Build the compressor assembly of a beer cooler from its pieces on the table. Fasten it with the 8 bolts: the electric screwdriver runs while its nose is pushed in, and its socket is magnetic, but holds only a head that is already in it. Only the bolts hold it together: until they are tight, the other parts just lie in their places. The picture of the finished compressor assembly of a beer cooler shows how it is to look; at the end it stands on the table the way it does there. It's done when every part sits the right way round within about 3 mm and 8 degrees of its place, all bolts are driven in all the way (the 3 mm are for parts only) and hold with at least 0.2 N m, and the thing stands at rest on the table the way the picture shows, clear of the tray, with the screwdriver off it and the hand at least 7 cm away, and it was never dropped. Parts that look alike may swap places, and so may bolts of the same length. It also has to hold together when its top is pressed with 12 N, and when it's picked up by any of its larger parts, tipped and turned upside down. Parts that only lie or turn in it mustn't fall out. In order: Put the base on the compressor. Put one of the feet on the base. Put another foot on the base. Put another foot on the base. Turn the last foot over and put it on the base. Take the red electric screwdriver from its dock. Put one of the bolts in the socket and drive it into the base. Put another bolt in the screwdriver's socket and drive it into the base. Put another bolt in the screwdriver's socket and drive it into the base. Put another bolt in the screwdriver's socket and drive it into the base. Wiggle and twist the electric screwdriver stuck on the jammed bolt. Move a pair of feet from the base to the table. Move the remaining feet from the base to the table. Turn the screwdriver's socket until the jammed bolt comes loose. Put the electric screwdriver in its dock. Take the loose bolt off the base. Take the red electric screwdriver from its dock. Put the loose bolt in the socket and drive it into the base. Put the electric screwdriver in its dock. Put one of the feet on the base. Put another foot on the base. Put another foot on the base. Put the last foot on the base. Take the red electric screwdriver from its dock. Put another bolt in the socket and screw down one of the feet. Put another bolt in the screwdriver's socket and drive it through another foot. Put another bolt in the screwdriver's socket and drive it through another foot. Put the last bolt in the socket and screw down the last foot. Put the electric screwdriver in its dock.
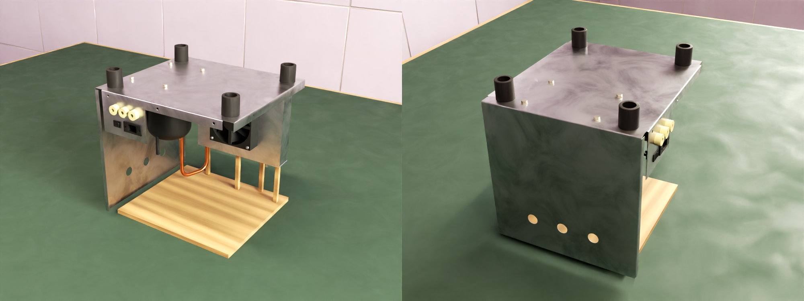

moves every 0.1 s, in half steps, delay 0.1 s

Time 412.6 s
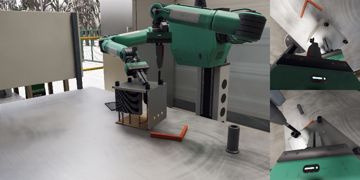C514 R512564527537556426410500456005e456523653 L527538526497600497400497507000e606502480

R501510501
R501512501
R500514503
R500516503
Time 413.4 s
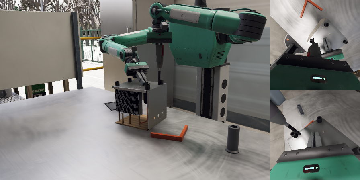C514 R512564527537556425410499456005e456523653 L527538526497600497400497507000e606502480

hold
hold
hold
R501520504
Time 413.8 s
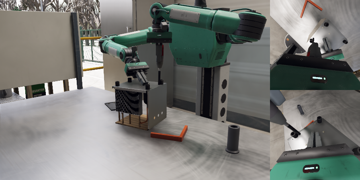C514 R512564527537555425410499456005e456523653 L527538526497600497400497507000e606502480

R501522504
R503524503
R503526503
hold
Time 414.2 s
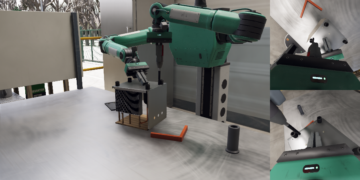C514 R512564527537555425410499456005e456524654 L527538526497600497400497507000e606502480

hold
hold
hold
hold
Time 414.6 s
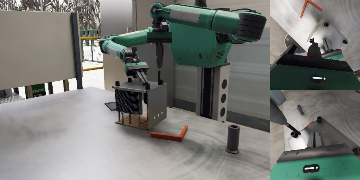C514 R512564527537555425410499456005e456524654 L527538526497600496400497507000e606502480

hold
hold
hold
hold
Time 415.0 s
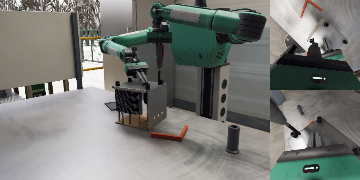C514 R512564527537555425410499456005e456524654 L527538526497600497400497507000e606502480

hold
hold
hold
hold
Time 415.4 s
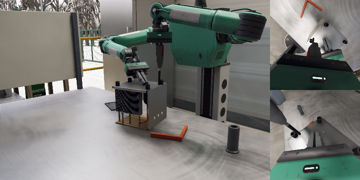C514 R512564527537555425410499456005e456524654 L527538526497600496400497507000e606502480

hold
hold
hold
hold
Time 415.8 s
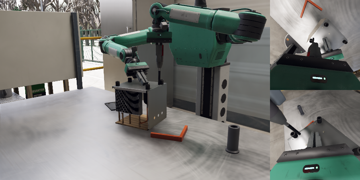C514 R512564527537555425410499456005e456524654 L527538526497600497400497507000e606502480

hold
hold
hold
hold
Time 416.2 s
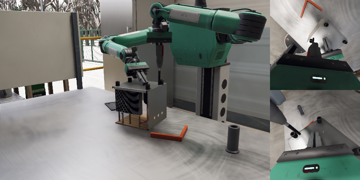C514 R512564527537555425410499456005e456524654 L527538526497600497400497507000e606502480

hold
hold
hold
hold
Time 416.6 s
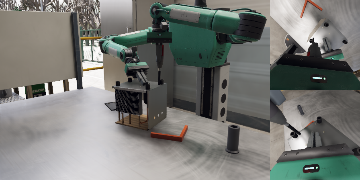C514 R512564527537555425410499456005e456524654 L527538526497600497400497507000e606502480

hold
hold
hold
hold
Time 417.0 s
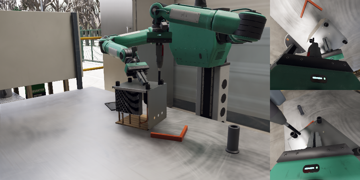C514 R512564527537555425410499456005e456524654 L527538526497600497400497507000e606502480

hold
hold
hold
hold
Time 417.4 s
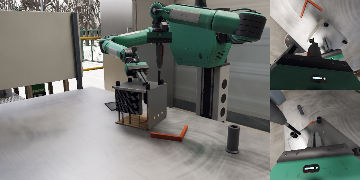C514 R512564527537555425410499456005e456524654 L527538526497600497400497507000e606502480

hold
hold
hold
hold
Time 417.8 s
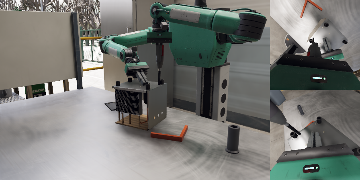C514 R512564527537555425410499456005e456524654 L527538526497600497400497507000e606502480

hold
hold
hold
hold
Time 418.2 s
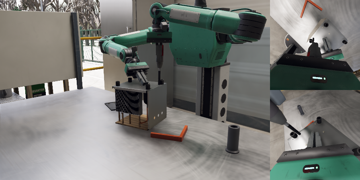C514 R512564527537555425410499456005e456524654 L527538526497600497400497507000e606502480

hold
hold
hold
hold
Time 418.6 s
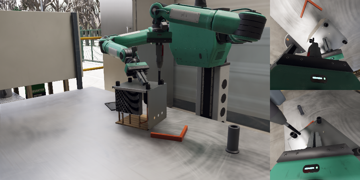C514 R512564527537555425410499456005e456524654 L527538526497600497400497507000e606502480

hold
hold
hold
R500528503
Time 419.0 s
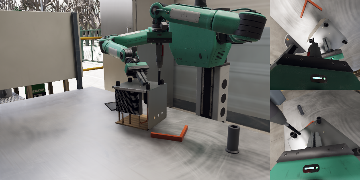C514 R512564527537555425410499456005e456524654 L527538526497600497400497507000e606502480

hold
R501530504
R503534503
R503536503
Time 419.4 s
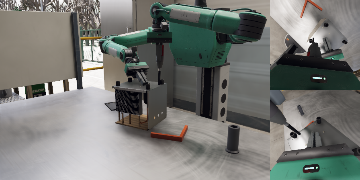C514 R512564527537554425410499456005e456524654 L527538526497600497400497507000e606502480

R503540503
R503542503
hold
hold
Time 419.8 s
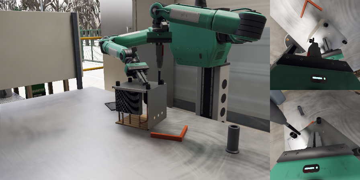C514 R512564527537553424410499456005e456525654 L527538526497600496400497507000e606502480

hold
hold
hold
hold
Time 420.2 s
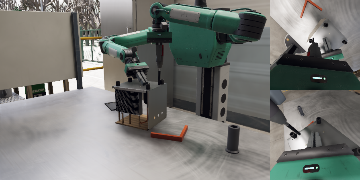C514 R512564527537553424410499456005e456525654 L527538526497600496400497507000e606502480

hold
hold
hold
hold
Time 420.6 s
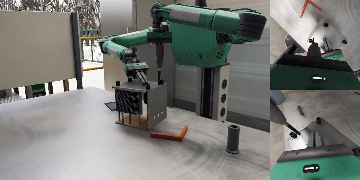C514 R512564527537553424410499456005e456525654 L527538526497600497400497507000e606502480

hold
hold
hold
hold
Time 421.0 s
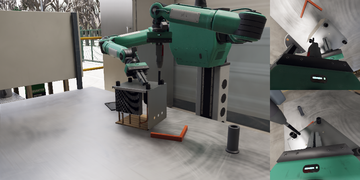C514 R512564527537553424410499456005e456525654 L527538526497600496400497507000e606502480

hold
hold
hold
hold
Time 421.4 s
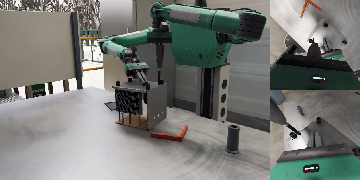C514 R512564527537553424410499456005e456525654 L527538526497600496400497507000e606502480

hold
hold
hold
hold
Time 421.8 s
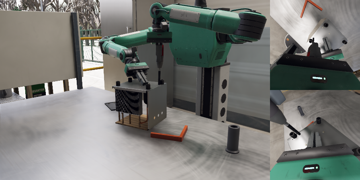C514 R512564527537553424410499456005e456525654 L527538526497600496400497507000e606502480

hold
hold
hold
hold
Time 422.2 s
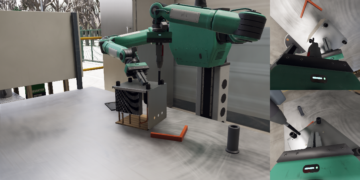C514 R512564527537553424410499456005e456525654 L527538526497600496400497507000e606502480

hold
hold
hold
hold
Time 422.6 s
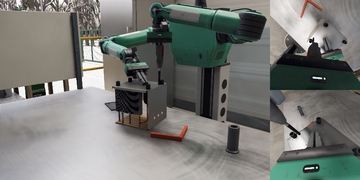C514 R512564527537553424410499456005e456525654 L527538526497600496400497507000e606502480

hold
hold
hold
hold
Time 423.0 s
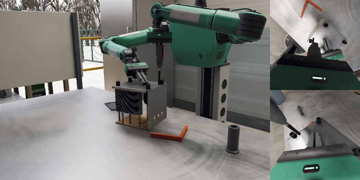C514 R512564527537553424410499456005e456525654 L527538526497600496400497507000e606502480

hold
hold
hold
hold
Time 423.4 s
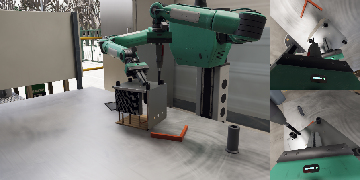C514 R512564527537553424410499456005e456525654 L527538526497600496400497507000e606502480

hold
hold
hold
hold
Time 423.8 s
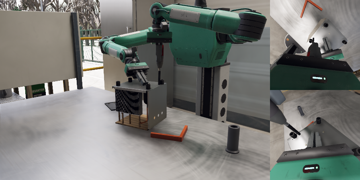C514 R512564527537553424410499456005e456525654 L527538526497600496400497507000e606502480

hold
hold
hold
hold
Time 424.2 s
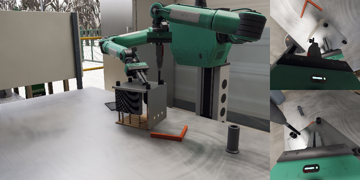C514 R512564527537553424410499456005e456525654 L527538526497600497400497507000e606502480

hold
hold
hold
hold
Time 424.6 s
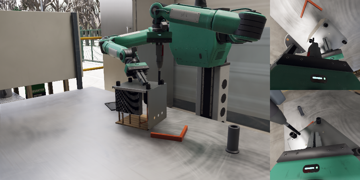C514 R512564527537553424410499456005e456525654 L527538526497600497400497507000e606502480

hold
hold
hold
hold
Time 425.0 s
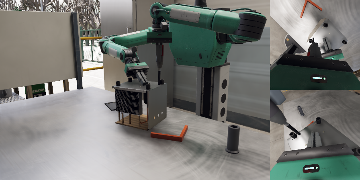C514 R512564527537553424410499456005e456525654 L527538526497600497400497507000e606502480

hold
L501500501500500500522
hold
L500500500
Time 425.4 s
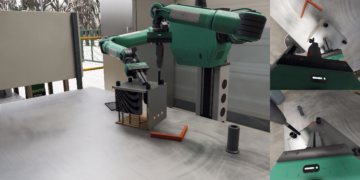C514 R512564527537553424410499456005e456525654 L527538526496600496400497507019e606502480

hold
L499500499503500500522
hold
L499502496
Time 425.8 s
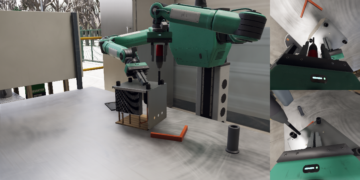C514 R512564527537553424410499456005e456525654 L527538526497600497400497508044e606502480

hold
L499500499500500500518
L499500499
hold
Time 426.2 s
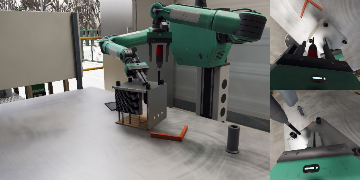C514 R512564527537553424410499456005e456525654 L527538526497600497400497508062e606502480

hold
hold
hold
L503500500
